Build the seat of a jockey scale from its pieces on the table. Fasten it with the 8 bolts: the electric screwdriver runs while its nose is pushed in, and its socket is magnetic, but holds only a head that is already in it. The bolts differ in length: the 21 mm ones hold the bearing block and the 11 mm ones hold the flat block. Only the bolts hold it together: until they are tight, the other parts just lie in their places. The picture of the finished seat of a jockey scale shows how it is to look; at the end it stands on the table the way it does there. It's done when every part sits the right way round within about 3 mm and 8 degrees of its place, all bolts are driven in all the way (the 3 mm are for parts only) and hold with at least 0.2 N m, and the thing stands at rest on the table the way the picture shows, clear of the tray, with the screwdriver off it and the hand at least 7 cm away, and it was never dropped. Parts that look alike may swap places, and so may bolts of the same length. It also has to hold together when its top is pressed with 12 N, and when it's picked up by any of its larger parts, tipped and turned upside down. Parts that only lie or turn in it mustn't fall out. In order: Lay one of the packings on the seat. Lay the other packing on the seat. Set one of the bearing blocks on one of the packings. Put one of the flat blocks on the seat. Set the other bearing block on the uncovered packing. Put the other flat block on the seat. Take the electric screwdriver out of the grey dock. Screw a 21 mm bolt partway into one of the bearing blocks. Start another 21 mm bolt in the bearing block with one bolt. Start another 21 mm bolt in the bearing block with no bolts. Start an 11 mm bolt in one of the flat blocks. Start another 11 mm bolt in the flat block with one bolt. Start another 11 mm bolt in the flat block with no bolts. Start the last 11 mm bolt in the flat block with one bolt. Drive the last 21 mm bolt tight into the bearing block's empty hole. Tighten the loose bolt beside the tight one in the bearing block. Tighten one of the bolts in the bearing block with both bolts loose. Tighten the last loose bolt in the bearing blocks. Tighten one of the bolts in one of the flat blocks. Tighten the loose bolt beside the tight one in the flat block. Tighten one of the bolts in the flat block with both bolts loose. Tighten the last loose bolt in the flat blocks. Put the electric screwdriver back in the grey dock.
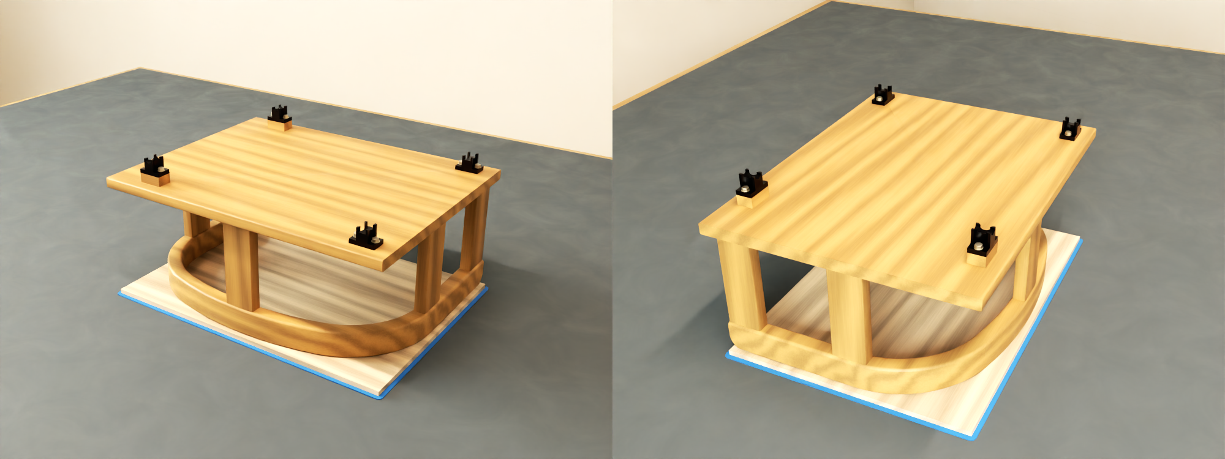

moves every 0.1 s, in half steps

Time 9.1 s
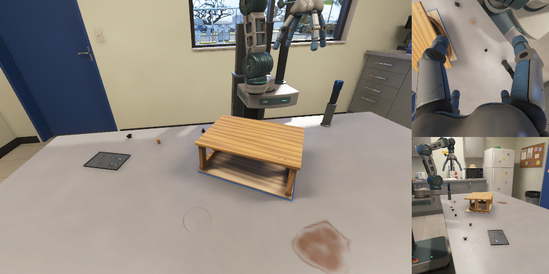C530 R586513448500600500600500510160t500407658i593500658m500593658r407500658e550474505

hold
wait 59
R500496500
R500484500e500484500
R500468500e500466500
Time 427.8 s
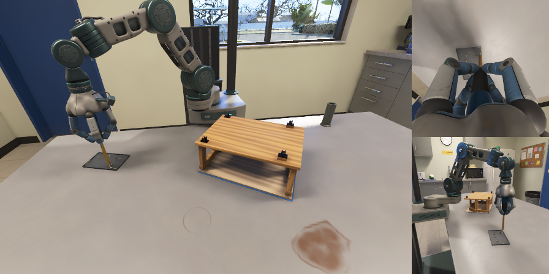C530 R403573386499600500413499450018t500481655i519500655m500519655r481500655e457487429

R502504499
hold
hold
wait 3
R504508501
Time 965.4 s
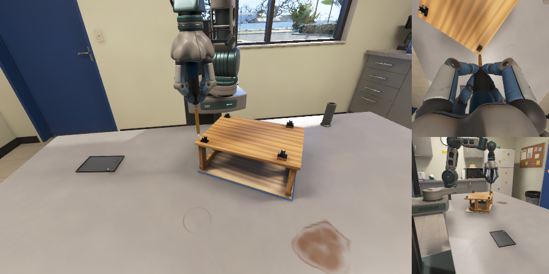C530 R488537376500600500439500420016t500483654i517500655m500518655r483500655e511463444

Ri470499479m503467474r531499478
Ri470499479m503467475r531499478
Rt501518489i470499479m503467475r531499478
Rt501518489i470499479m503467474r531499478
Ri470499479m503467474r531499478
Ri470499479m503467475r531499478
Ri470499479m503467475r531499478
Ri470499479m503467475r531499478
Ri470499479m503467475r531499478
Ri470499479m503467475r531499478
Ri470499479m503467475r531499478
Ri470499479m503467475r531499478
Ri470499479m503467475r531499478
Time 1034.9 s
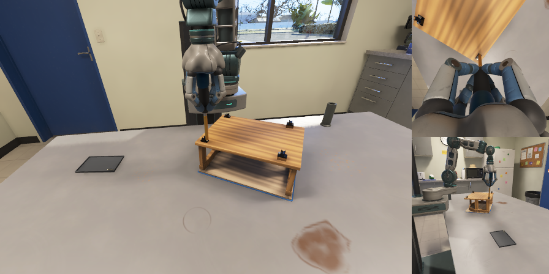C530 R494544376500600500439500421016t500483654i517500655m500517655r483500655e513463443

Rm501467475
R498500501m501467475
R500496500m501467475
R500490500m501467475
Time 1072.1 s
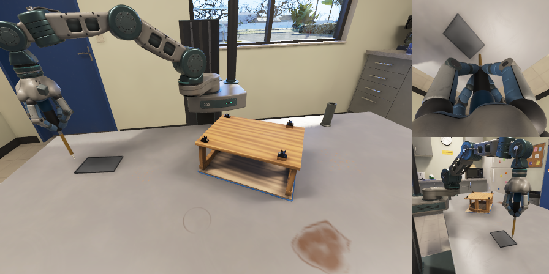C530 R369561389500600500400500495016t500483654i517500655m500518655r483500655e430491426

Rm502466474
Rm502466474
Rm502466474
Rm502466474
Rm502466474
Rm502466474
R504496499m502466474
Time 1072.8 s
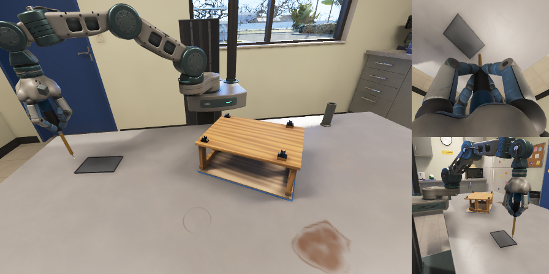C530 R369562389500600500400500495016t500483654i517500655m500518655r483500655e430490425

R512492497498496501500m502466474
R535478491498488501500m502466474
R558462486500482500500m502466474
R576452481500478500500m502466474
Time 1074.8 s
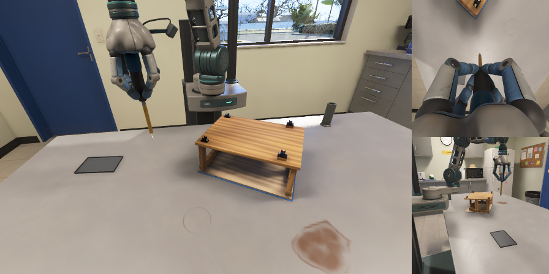C530 R457530366501600498449499414016t500483654i517500655m500518655r483500655e490463431

R603496476498466501500i472501481m502466473r531501478
R601496477500466500500i472501481m502466473r531501478
R600498479499468498500i472501481m502466473r531501478
R600500479498468499500i472501481m502466474r531501478e541504497
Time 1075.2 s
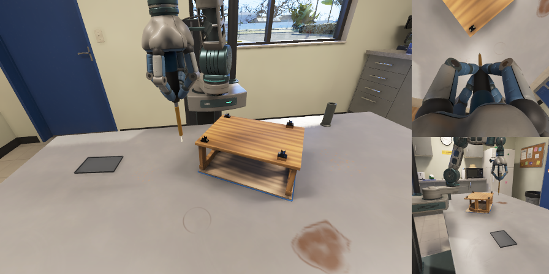C530 R479530361501600497472498404016t500483654i517500655m500518655r483500655e499462432

R602498478498468501500i472501481m502466474r531501478
R607496475498468501500i472501481m502466473r531501478
R607498473498466501500i472501481m502466473r531501478
R605500474498466501500i472501481m502466473r531501478
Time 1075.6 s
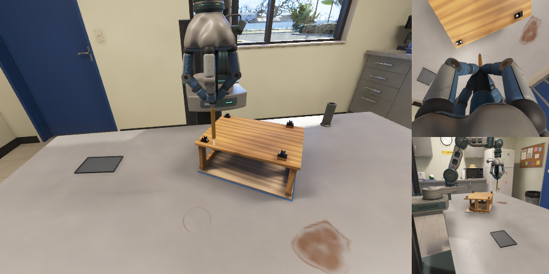C530 R502530356501600497497497400016t500483654i517500655m500518655r483500655e508464430

R603498476498468501500i472501481m502466473r531501478
R602498478498468501500i472501481m502466473r531501478
R598498480498468499500i472501481m502466473r531501478
R601498481498468499500i472501481m502466473r531501478
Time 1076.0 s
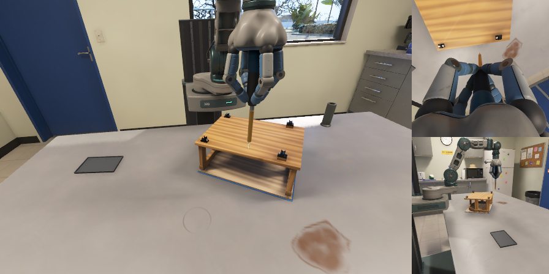C530 R525530350502600496521496402016t500483654i517500655m500518655r483500655e516467425

R597500484498468501500i472501481m502466473r531501478
R583504486498474501500i472501481m502466473r531501478
R561506488498482501500i472501481m502466473r531501478
R531506492500490500500i472501481m502466473r531501478
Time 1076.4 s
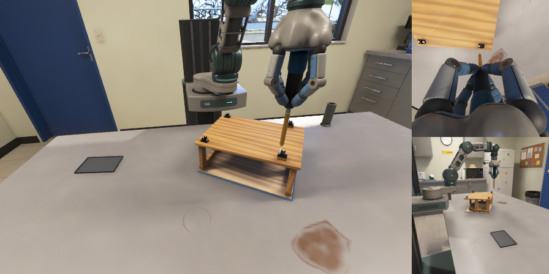C530 R543531347502600496540495408016t500483654i517500655m500518655r483500655e524471419

R509504495499496498500i472501481m502466473r531501478
R499502498i472501481m502466473r531501478
Ri472501481m502466473r531501478
Ri472501481m502466473r531501478
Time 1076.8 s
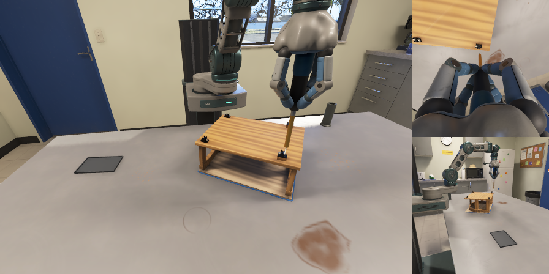C530 R544532346502600496541495409016t500483654i517500655m500518655r483500655e524471418

Ri472501481m502466473r531501478
Ri472501481m502466473r531501478
Ri472501481m502466473r531501478
Ri472501481m502466473r531501478
Ri472501481m502466473r531501478
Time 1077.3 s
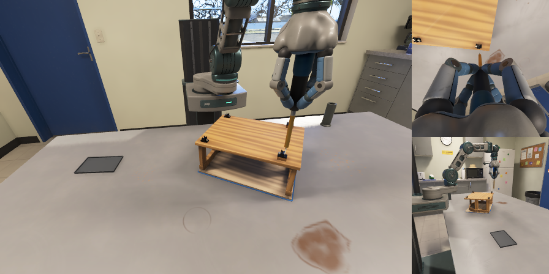C530 R544532346503600496541495409016t500483654i517500655m500518655r483500655e524471418

Ri472501481m502466473r531501478
Ri472501481m502466473r531501478
Ri472501481m502466473r531501478
Ri472501481m502466473r531501478
Ri472501481m502466473r531501478
Ri472501481m502466473r531501478
Ri472501481m502466473r531501478
Ri472501481m502466473r531501478
Ri472501481m502466473r531501478
Ri472501481m502466473r531501478
Ri472501481m502466473r531501478
Ri472501481m502466473r531501478
Ri472501481m502466473r531501478
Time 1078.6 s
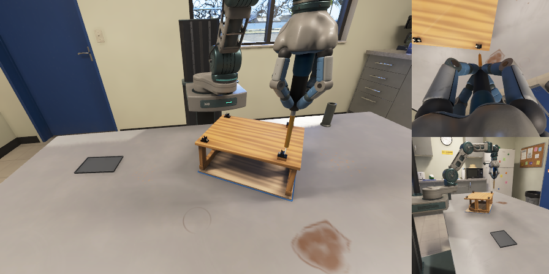C530 R544532346503600496541495409016t500483654i517500655m500518655r483500655e524471418

Ri472501481m502466473r531501478
Ri472501481m502466473r531501478
Ri472501481m502466473r531501478
Ri472501481m502466473r531501478
Ri472501481m502466473r531501478
Ri472501481m502466473r531501478
Ri472501481m502466473r531501478
Ri472501481m502466473r531501478
Ri472501481m502466473r531501478
Ri472501481m502466473r531501478
Ri472501481m502466473r531501478
Ri472501481m502466473r531501478
Ri472501481m502466473r531501478
Ri472501481m502466473r531501478
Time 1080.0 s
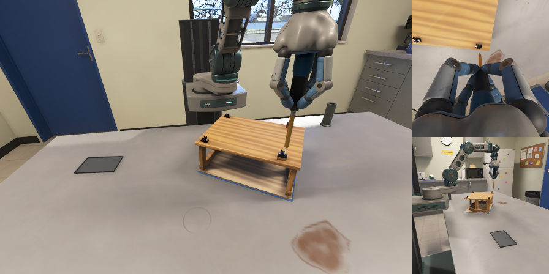C530 R544532346503600496541495409016t500483654i517500655m500518655r483500655e524471418

Ri472501481m502466473r531501478
Ri472501481m502466473r531501478
Ri472501481m502466473r531501478
Ri472501481m502466473r531501478
Ri472501481m502466473r531501478
Ri472501481m502466473r531501478
Ri472501481m502466473r531501478
Ri472501481m502466473r531501478
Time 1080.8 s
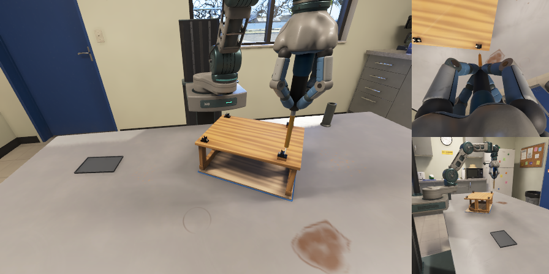C530 R544532346503600496541495409016t500483654i517500655m500518655r483500655e524471418

Ri472501481m502466473r531501478
Ri472501481m502466473r531501478
Ri472501481m502466473r531501478
Ri472501481m502466473r531501478
Ri472501481m502466473r531501478
Ri472501481m502466473r531501478
Ri472501481m502466473r531501478
Ri472501481m502466473r531501478
Ri472501481m502466473r531501478
Ri472501481m502466473r531501478
Ri472501481m502466473r531501478
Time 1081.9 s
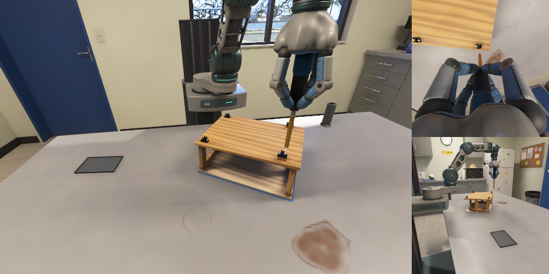C530 R544532346503600496541495409016t500483654i517500655m500518655r483500655e524471418

Ri472501481m502466473r531501478
Ri472501481m502466473r531501478
Ri472501481m502466473r531501478
Ri472501481m502466473r531501478
Ri472501481m502466473r531501478
Ri472501481m502466473r531501478
Ri472501481m502466473r531501478
Ri472501481m502466473r531501478
Ri472501481m502466473r531501478
Ri472501481m502466473r531501478
Ri472501481m502466473r531501478
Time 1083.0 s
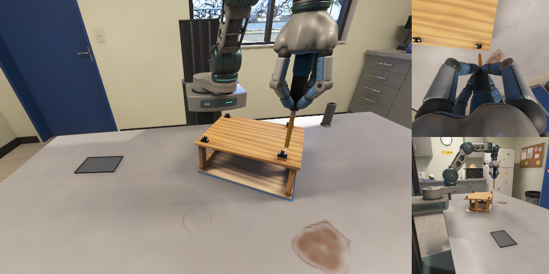C530 R544532346503600496541495409016t500483654i517500655m500518655r483500655e524471418

Ri472501481m502466473r531501478
Ri472501481m502466473r531501478
Ri472501481m502466473r531501478
R504500505i472501481m502466473r531501478
R507500511i472501481m502466473r531501478
R511498516i472501481m502466473r531501478
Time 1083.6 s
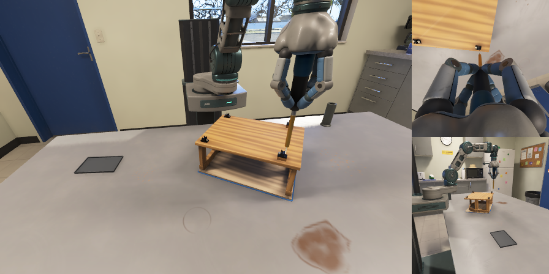C530 R545532347503600496541495409016t500483654i517500655m500518655r483500655e524471420

R512500520i472501481m502466473r531501478
R509502516i472501481m502466473r531501478
R505506511501500502500i472501481m502466473r531501478
R504508505i472501481m502466473r531501478
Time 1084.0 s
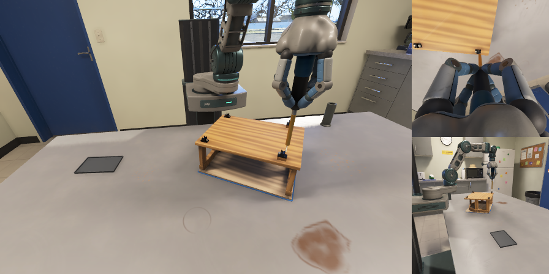C530 R547533350502600496541495409016t500483654i517500655m500518655r483500655e526469423

R502510501i472501481m502466473r531501478
R498510501i472501481m502466473r531501478
R498510501i472501481m502466473r531501478
Ri472501481m502466473r531501478
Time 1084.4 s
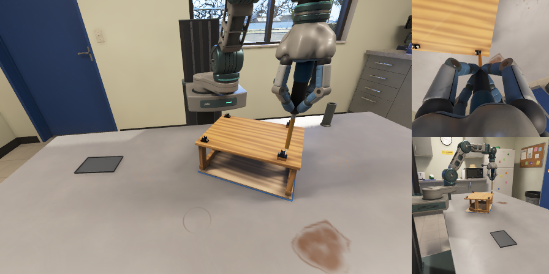C530 R547536350502600496541495409016t500483654i517500655m500518655r483500655e526469423

R500500500i472501481m502466473r531501478
Ri472501481m502466473r531501478
Ri472501481m502466473r531501478
Ri472501481m502466473r531501478
Ri472501481m502465473r531501478
R499498502i472501481m502465473r531501478
Ri472501481m502466473r531501478
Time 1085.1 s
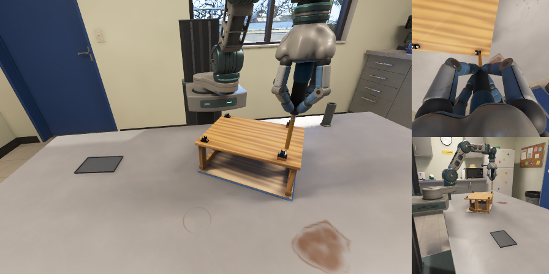C530 R547536351502600496541495409016t500483654i517500655m500518655r483500655e526469423

R501500502i472501481m502466473r531501478
Ri472501481m502466473r531501478
R501502502i472501481m502465473r531501478
R501502502i472501481m502465473r531501478
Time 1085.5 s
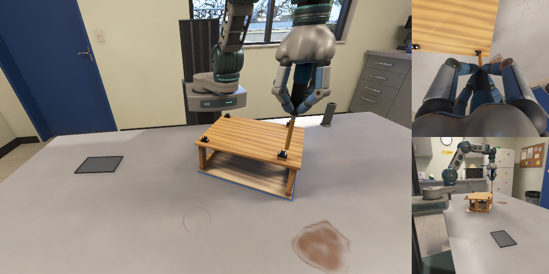C530 R547537351502600496541495409016t500483654i517500655m500518655r483500655e526469423

R498502501i472501481m502465473r531501478
R498504501i472501481m502465473r531501478
R498506501i472501481m502466473r531501478
R500508500i472501481m502465473r531501478
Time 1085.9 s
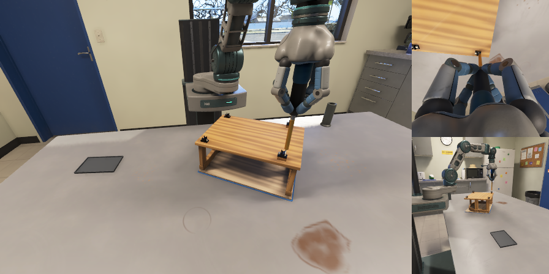C530 R547537351502600495541495409016t500483654i517500655m500518655r483500655e526469423

R500508500i472501481m502465473r531501478
Ri472501481m502465473r531501478
Ri472501481m502466473r531501478
Ri472501481m502466473r531501478
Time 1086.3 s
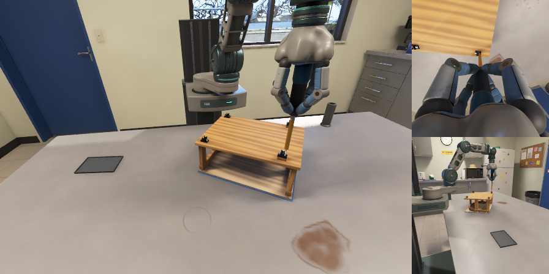C530 R547537351502600495541495409016t500483654i517500655m500518655r483500655e526469423

Ri472501481m502465473r531501478
Ri472501481m502465473r531501478
Ri472501481m502465473r531501478
Ri472501481m502466473r531501478
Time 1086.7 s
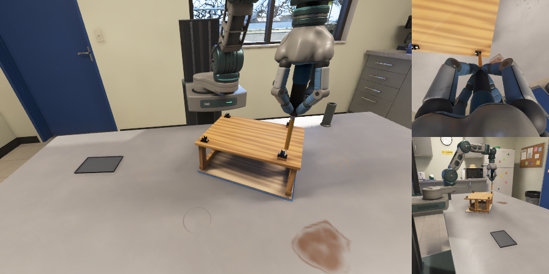C530 R547537351502600495541495409016t500483654i517500655m500518655r483500655e526469423

Ri472501481m502466473r531501478
Ri472501481m502465473r531501478
R501506498i472501481m502465473r531501478
Ri472501481m502465473r531501478
